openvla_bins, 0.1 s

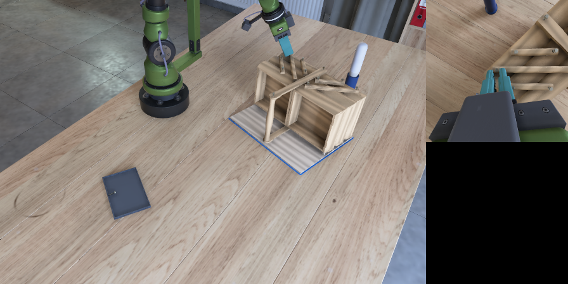R 235 -292 1146, 43 61 66, 9 70 -71, 11. Camera 1533, 1 -72 -69

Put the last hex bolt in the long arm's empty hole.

127 123 121 128 127 128 30
